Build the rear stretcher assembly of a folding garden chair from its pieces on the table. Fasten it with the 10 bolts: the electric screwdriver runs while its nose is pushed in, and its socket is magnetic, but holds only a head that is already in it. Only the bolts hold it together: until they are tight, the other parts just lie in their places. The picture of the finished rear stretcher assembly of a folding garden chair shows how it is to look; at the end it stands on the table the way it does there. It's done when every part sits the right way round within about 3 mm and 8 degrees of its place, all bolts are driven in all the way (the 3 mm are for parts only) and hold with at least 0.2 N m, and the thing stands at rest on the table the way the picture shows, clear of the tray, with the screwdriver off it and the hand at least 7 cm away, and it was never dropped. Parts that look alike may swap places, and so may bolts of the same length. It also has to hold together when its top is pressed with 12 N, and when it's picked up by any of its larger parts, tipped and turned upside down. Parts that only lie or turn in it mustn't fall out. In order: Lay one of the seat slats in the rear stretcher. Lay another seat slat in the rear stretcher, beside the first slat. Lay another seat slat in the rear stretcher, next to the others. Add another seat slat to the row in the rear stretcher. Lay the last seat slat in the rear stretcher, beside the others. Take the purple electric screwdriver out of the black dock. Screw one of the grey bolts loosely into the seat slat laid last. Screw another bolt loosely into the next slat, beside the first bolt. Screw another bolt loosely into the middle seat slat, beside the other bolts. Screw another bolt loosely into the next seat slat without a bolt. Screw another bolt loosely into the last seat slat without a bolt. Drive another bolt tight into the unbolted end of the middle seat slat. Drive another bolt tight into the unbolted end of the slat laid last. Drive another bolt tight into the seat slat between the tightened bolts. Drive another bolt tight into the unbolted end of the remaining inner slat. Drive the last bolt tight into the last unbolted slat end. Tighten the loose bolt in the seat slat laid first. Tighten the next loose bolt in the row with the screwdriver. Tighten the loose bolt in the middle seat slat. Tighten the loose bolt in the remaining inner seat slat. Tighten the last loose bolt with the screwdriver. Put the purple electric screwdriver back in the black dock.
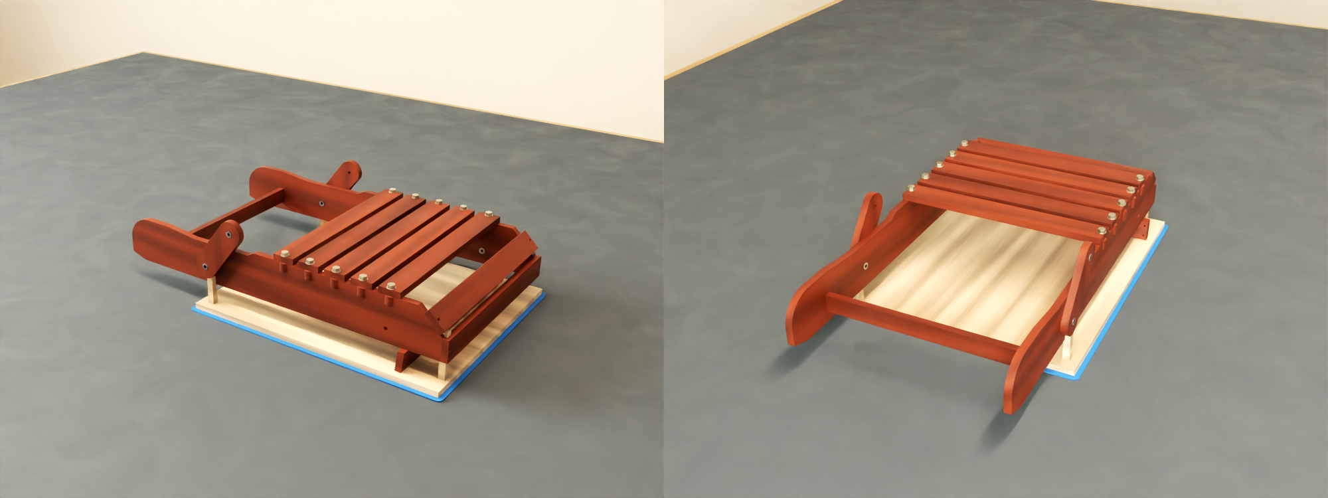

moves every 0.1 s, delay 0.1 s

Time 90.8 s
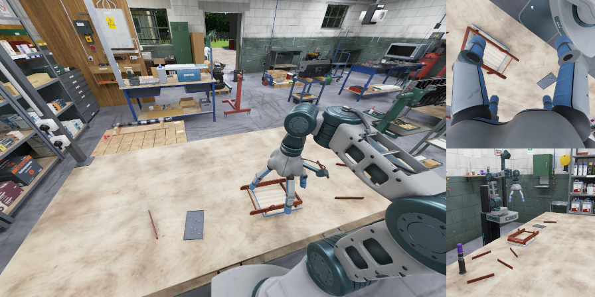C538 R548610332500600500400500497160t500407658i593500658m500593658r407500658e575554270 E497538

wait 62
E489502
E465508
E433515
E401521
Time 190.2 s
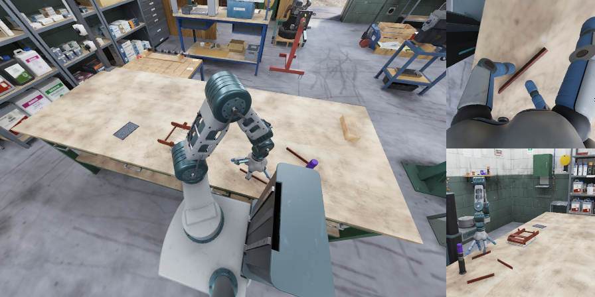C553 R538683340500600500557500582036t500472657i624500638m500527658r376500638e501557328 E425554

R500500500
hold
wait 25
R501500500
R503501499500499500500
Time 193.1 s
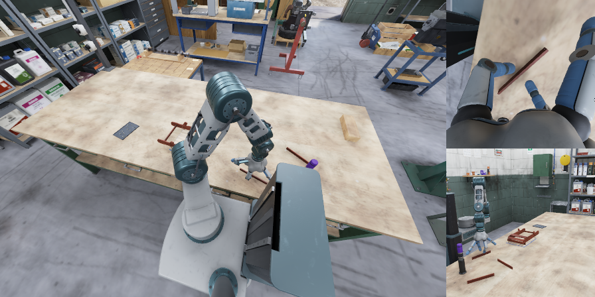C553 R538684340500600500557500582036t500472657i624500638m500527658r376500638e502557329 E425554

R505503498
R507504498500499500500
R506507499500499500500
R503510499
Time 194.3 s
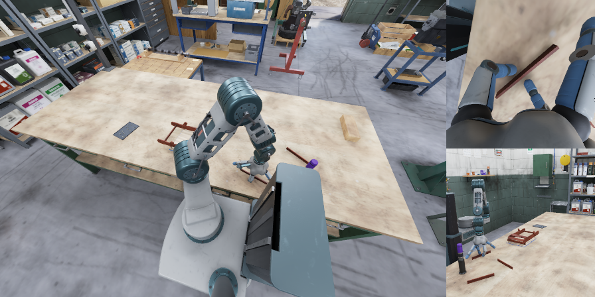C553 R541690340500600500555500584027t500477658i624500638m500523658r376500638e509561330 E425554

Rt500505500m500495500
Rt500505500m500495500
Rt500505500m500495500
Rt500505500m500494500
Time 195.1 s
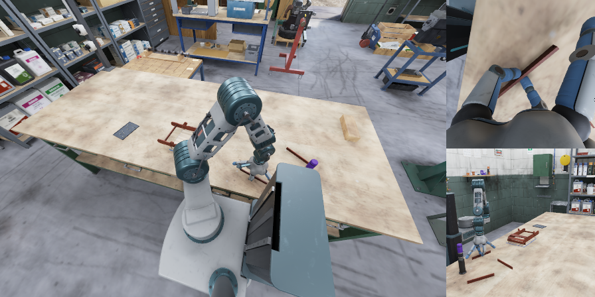C553 R541690340500600500555500584004t500488658i624500638m500511658r376500638e509561330 E425554

Rt500502498m500496497
Rt500504497i495500504m500493495r503500503
Ri493500506r505500505
Rt500507498m500491496r507500506
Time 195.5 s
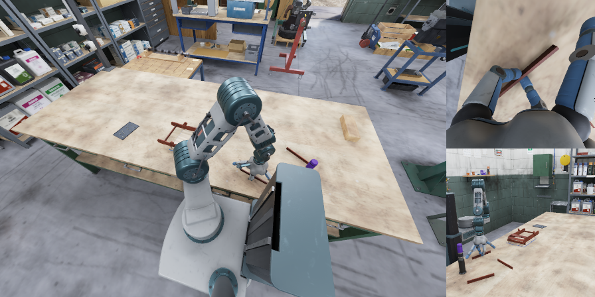C553 R541690340500600500555500584001t500489657i622500640m500510658r377500640e508561330 E425554

R500499500t500506498i493500505r506500505
R500497500i493500505
R500494500i493500505r504500503
R500491499
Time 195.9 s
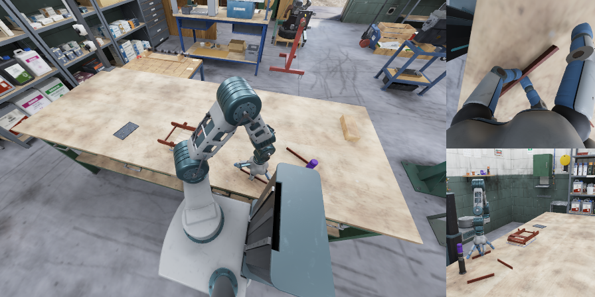C553 R541689340500600500555500584001t500490658i613500646m500510658r384500645e508561330 E425554

R500489499i495500503r503500502
R500487500i496500503r503500502
R499489501r503500502
R500491501r504500502
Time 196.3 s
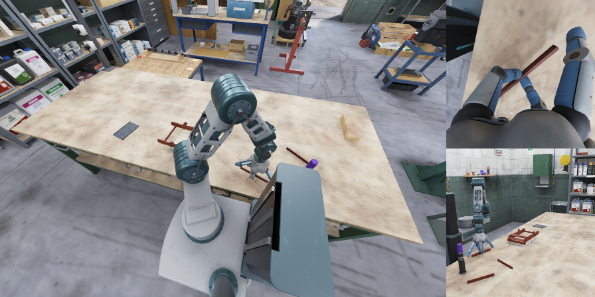C553 R541684340500600500555500584001t500490658i608500650m500510658r387500647e505558329 E425554

R500495500r504500502
Rr504500502
Rr503500502
R500500500
hold
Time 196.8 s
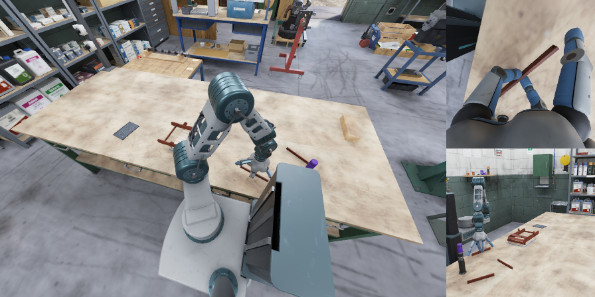C553 R541683340500600500555500584001t500490658i607500651m500510658r393500650e503557328 E425554

hold
hold
hold
hold
hold
hold
hold
hold
hold
hold
hold
hold
hold
hold
hold
hold
hold
Rm500490495
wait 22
R500498500
R500493500500501500500
R499488501500503500500
R497485504500506500500
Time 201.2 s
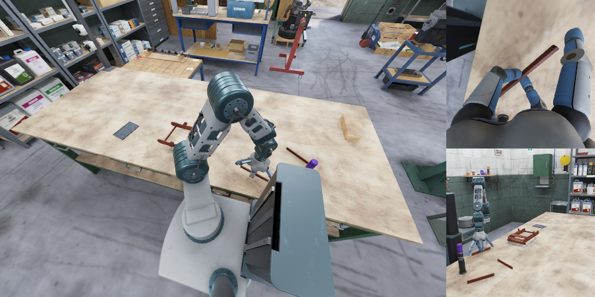C553 R541681340500600500555500583001t500490658i607500651m500510658r393500651e502557328 E425554

R492486508500510500500
R487487512500512500500
R482490516500514500500
R477492520499515499500
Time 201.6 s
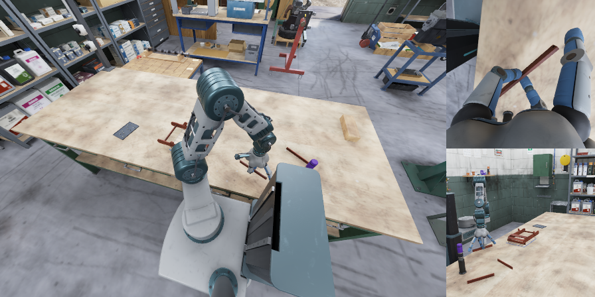C553 R538675343500600500566500575001t500490658i607500651m500510658r393500651e495554328 E425554

R473494525499516498500
R469495529499518497500
R466496532500519495500
R463495534500519494500
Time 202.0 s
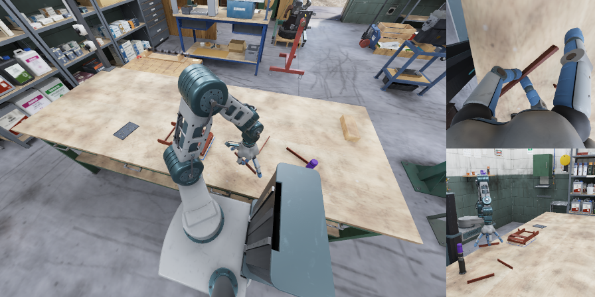C553 R527672353502600498582499557001t500490658i607500651m500510658r393500651e485553330 E425554

R459494534500520494500
R457494533500520494500
R456494532501520493500
R456493530501520493500
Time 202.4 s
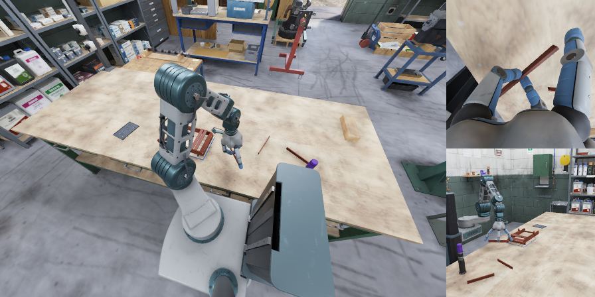C553 R510670368511599495595491530001t500490658i607500651m500510658r393500651e471553333 E425554

R456493529501520492500
R456492528502519492500
R454492526502517492500
R453492525502516491500
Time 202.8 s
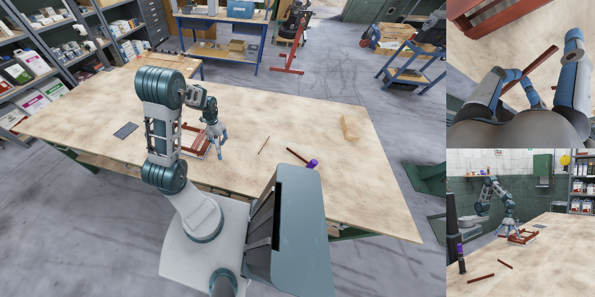C553 R492667381521598492598479501001t500490658i607500651m500510658r393500651e458555337 E425554

R453493523502515491500
R455493520502514492500
R459494518502512492500
R463496517502509492500
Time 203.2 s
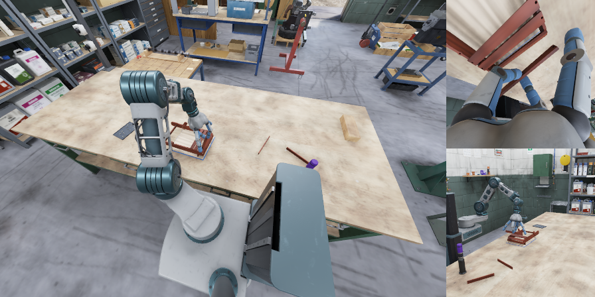C553 R472663391531594488592467478001t500490658i607500651m500510658r393500651e445560342 E425554

R467499515501506493500
R473503512499503494500
R478508510498501495500
R483512508498500496500
